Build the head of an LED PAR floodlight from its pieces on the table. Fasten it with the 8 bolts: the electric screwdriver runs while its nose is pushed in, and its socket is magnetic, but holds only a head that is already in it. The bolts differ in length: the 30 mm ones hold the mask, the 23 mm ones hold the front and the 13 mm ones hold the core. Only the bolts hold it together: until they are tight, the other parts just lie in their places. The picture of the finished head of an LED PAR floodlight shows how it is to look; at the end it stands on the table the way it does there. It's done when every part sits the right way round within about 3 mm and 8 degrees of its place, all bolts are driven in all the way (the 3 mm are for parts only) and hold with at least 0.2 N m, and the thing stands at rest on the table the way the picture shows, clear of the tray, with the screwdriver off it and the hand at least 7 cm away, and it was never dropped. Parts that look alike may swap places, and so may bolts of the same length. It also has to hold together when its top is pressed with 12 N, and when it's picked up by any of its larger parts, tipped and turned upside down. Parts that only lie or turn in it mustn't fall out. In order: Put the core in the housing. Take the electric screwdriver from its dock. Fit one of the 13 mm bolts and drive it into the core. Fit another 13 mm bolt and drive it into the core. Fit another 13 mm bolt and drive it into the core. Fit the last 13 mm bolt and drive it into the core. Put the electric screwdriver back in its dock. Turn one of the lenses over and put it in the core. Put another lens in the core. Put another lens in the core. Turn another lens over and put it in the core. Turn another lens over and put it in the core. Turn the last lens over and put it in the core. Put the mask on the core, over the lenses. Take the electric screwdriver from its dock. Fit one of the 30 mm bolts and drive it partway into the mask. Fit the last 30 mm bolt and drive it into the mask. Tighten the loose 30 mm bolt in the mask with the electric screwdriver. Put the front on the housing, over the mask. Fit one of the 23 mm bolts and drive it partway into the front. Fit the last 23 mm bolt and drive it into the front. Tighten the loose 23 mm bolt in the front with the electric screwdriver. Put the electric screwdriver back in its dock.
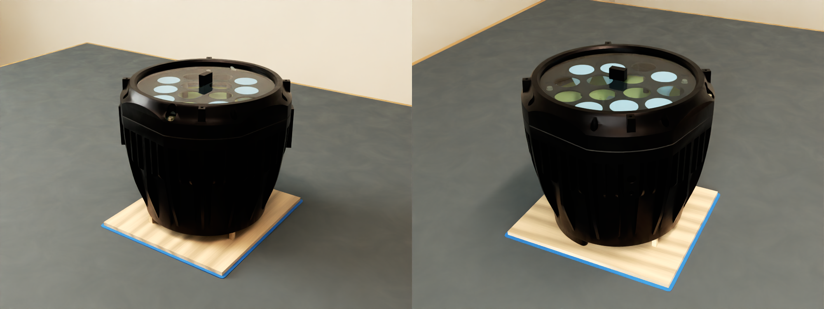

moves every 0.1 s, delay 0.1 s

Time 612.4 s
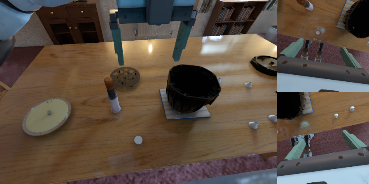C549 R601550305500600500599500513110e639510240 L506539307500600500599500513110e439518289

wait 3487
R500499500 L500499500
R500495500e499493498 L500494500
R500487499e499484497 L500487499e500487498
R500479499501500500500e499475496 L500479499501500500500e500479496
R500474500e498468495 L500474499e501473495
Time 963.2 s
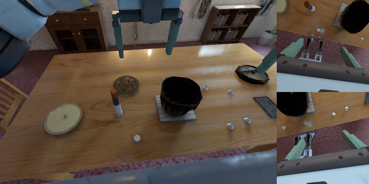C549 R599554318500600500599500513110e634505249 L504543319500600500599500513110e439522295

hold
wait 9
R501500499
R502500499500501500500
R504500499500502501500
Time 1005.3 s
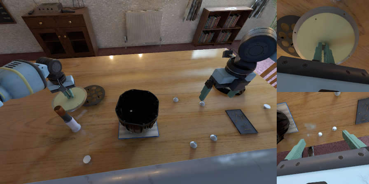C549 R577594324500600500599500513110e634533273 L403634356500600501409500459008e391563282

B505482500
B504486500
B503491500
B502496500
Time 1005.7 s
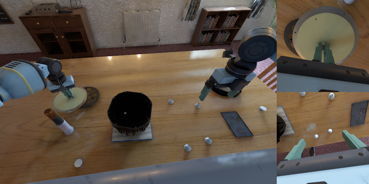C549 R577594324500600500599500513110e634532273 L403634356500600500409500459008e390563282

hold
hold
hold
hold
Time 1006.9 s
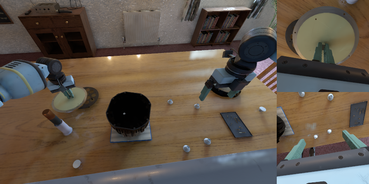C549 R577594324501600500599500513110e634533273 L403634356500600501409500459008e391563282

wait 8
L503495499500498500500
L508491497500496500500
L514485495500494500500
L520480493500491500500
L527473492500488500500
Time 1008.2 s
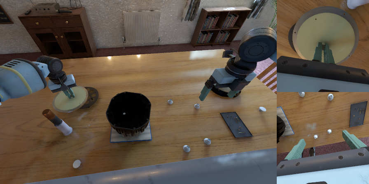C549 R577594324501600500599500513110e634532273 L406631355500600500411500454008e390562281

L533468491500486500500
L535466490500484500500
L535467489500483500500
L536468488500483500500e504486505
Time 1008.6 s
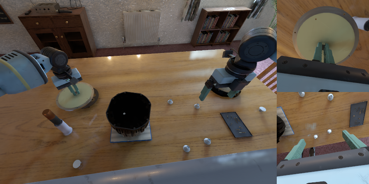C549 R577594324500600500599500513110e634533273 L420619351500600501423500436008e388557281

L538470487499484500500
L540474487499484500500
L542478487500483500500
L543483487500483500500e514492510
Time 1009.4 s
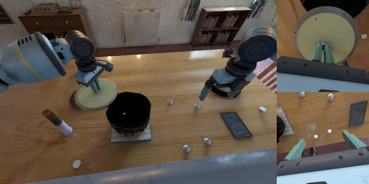C549 R577594324501600500599500513110e634533273 L455602340499600501465500406008e398551288

L546498484499484500500
L545499484500484500500
L542500484500485500500
L535504486500488500500
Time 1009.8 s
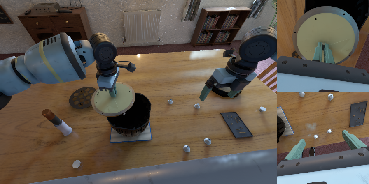C549 R577593324500600500599500513110e634532273 L475602333499600500490500401008e409551293

L527507490500490500500
L518509494500493499500e513503502
L510509497500497499500
L504507498500499500500
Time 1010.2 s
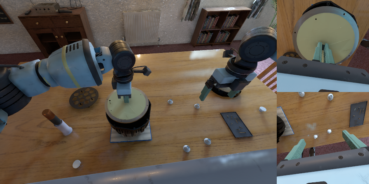C549 R577594324501600500599500513110e634532273 L487606329500600500506500400008e418553296

L500507498
L500501499
hold
hold
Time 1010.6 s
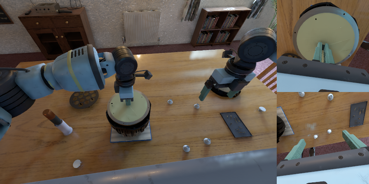C549 R577594324501600500599500513110e634533274 L489609329500600500507501400008e418555296

hold
hold
hold
hold
hold
hold
hold
hold
hold
hold
hold
hold
hold
hold
L500498500
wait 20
L500499500
L500500499499500500500
L500502498
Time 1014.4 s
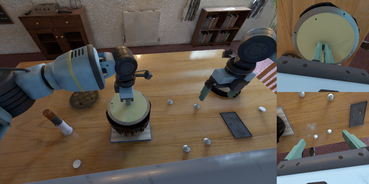C549 R577594324500600500599500513110e634533274 L489610329500600500506500400008e419555296

L500504499
L500504499
L500503500499500500500
L501502500
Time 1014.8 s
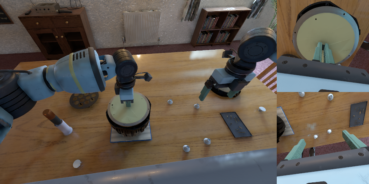C549 R577594324500600500599500513110e634533274 L489612328500600500506500400008e419557296

L501501500
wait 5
L500498500
hold
L500499500
L500500499
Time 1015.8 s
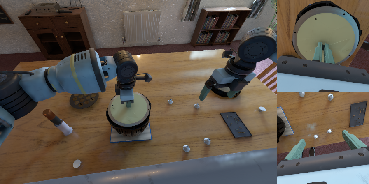C549 R577594324500600500599500513110e634533274 L489613329500600499506499400008e419557296

L500501499
L500501500
L500501500
L500502500
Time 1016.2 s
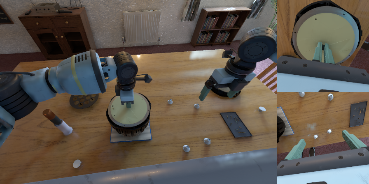C549 R577594324500600500599500513110e634533274 L489614328500600499506499400008e419558296

L500502499
L500503499
L500502499
L500501500
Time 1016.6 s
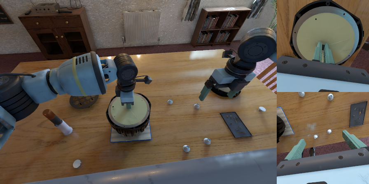C549 R577594324500600500599500513110e634533274 L489616328500600499506499400008e419559296

L500500500
L500500500
hold
hold
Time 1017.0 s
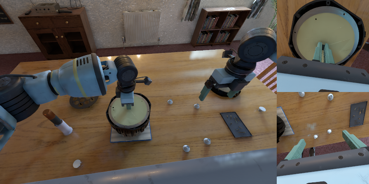C549 R577594324500600500599500513110e634533274 L489617329500600499506499400008e419560296

hold
hold
hold
hold
hold
hold
hold
hold
hold
hold
hold
hold
hold
hold
hold
hold
hold
hold
hold
hold
hold
hold
hold
hold
hold
hold
hold
hold
hold
hold
hold
hold
hold
hold
L500499499
hold
hold
L500499499
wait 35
L500501499500501499516
hold
hold
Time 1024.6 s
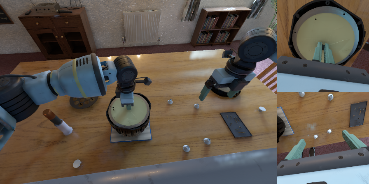C549 R577594324500600500599500513110e634533274 L489617328500600499506499400016e419560296

hold
L500500501
hold
hold
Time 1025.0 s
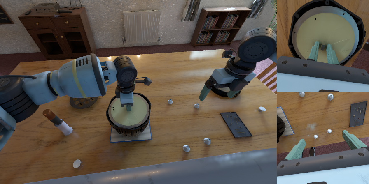C549 R577594324500600500599500513110e634533274 L489617328500600499506499400024e419560295

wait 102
R501501500500500500460 L500499500
R505505501500501500460 L500498500
R510510502500502500460 L500495500
R515515503500503500460 L500490500
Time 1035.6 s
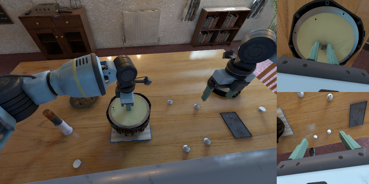C549 R578596325500600500599500512086e634533273 L489617328501600499506499400024e419560296

R521520505500504500460 L499485500500499501500
R528525505500505500460 L495483499500496500500
R533528506500505500466 L488482498500493500531
R535531507500506500500 L478483497500488500500e479489496
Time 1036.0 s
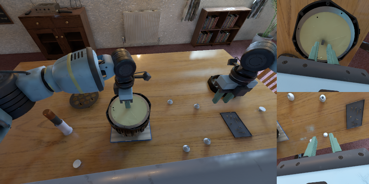C549 R589605326500600499600500505029e637537270 L487610328500600499510499400024e418557296

R535532508501507500500 L470487495499483500500
R534533506501507500500 L461492494499478500500
R534533505501506500500 L456495494500475500500
R534533506500506500500 L452498493500473500500
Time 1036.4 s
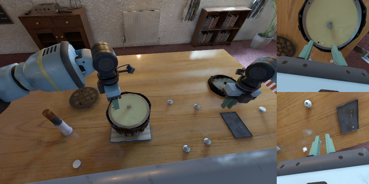C549 R604619329500600500600500495016e640543265 L472605326501600499537499407055e406554292

R535533506500506500500 L451498493500473500500e461497477
R535533506501506500500 L450497493499473500500
R534531506501506499500 L450496493499473501500
R529527505500505499500 L450497493500473501500
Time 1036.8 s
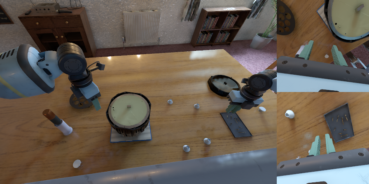C549 R619634332500600500599500486016e640546265 L451604323501600499572499430055e388553282

R523521505500504500500 L450497493500473500500
R517514504501503500500 L451498493500473500500
R511509503501502500500 L452498492500473500500e474494469
R505505502 L452497492499473500500
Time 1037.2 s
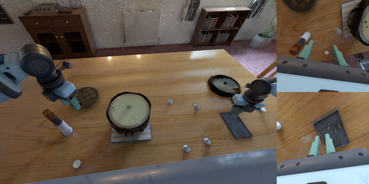C549 R629642334500600500598500481016e638549268 L429602319501600500594499466055e374553268

L453496492499474500500
L460497494500478501500
L468500496500482501500
L476500497500487500500
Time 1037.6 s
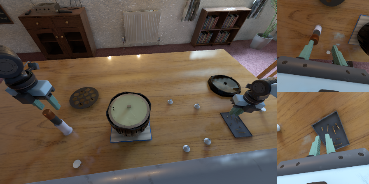C549 R630643334500600500598501480016e638549268 L410601316501600500600499502055e365551255

L484500498500492500500
L492500499
L498500500500499501500
hold
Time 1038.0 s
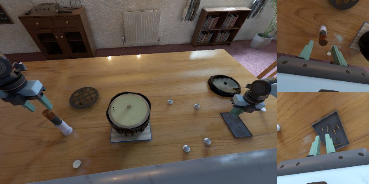C549 R630643334500600500598500480016e638549268 L404601315501600500599499512055e363551250

hold
hold
hold
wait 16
L500502500
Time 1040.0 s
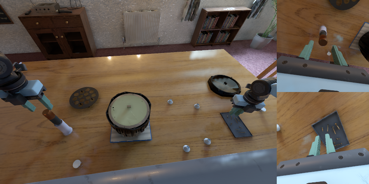C549 R630643334500600500598500480016e638549268 L404601315500600500599500512055e363551251

L500506499
L500513499
L500519500
L500524500
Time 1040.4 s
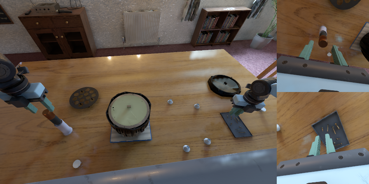C549 R630643334500600500598500480016e638549268 L404605315500600500599500512055e363552250

L500528500
L500530500e501507499
L500528500
L500524500501500500500
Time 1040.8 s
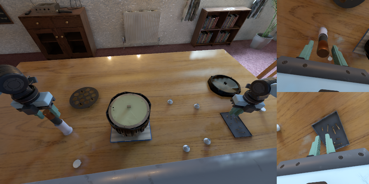C549 R629643334500600500598500480016e638549268 L404618315500600500599500512055e363556251

L501519499
R500499500 L501512500
L501508501
L500504501
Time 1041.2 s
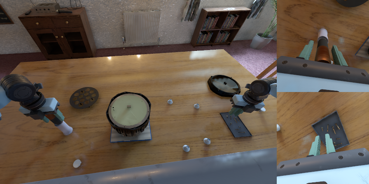C549 R629643334500600500598500480016e638549268 L404625315500600500599500512055e364559251

hold
hold
L500500500500500500460
L500500500500500500460
L500500500500500500460
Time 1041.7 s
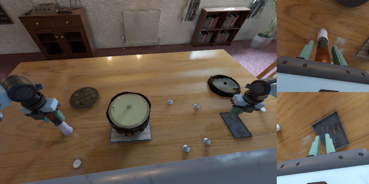C549 R629643334500600500598500480016e638549268 L404626316500600501599500512051e364559251

L500500500500500500463
hold
hold
hold
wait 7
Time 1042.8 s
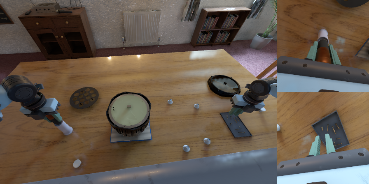C549 R629643334500600500598500480016e638549268 L404626316500600501599500512031e364559251

L501499500
L501496500
L501491500
L501485499
L500477499
L500469500
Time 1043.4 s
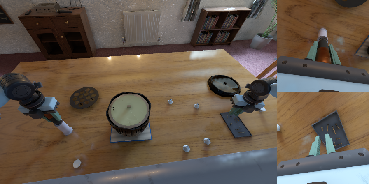C549 R629643334500600500598500480016e638549268 L405622315500600501599500512031e363558251

L500463501
L500460501499500500500e499484502
L499462501
L499467501
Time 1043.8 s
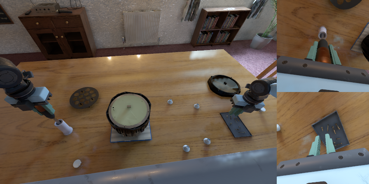C549 R630643334500600500598500480016e638549268 L405607316500600500599500512031e363553251

L499475501
L500482501
L500490500
hold
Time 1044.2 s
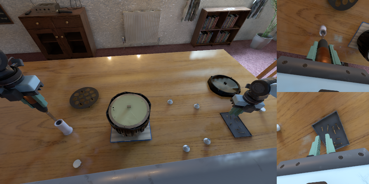C549 R630643334500600500598500480016e638549268 L404596316500600500599500512031e363549251

hold
hold
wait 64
R500500500500500500492
R500502500
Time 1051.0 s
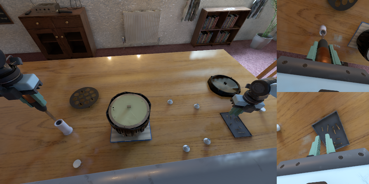C549 R629643334500600500598500480016e638549268 L404595316500600500599500512031e363549251

R500505500
R500509500
R500513500
R500515500
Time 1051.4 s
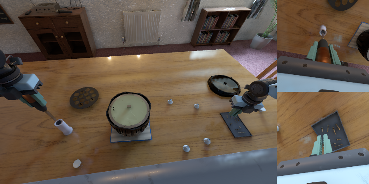C549 R629646334500600500598500480007e638550269 L404595316500600500599500512031e363549251

R500516501
R501516500
R501515500
R500511500
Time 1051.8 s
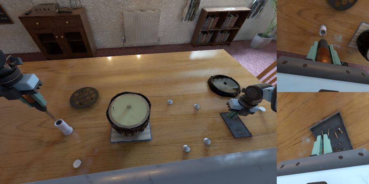C549 R630653334500600500598500480007e636552272 L404595316500600500599500512031e363549251

R500507500
R500504500
R500503500
hold
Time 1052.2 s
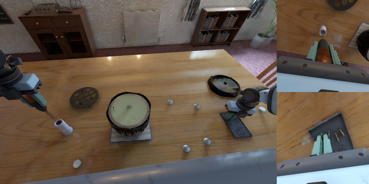C549 R630656334500600500598500480007e635554274 L404595316500600500599500512031e363549251

hold
R499503501500500500493
hold
R500503500
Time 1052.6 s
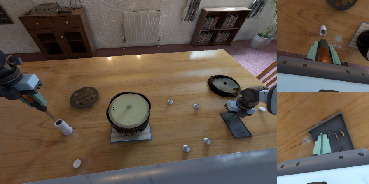C549 R630656335500600500598500480002e635554274 L404595316500600500599500512031e363549252

hold
hold
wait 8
R500501500 L503497500500500499500
R500497499 L508493500500500498500
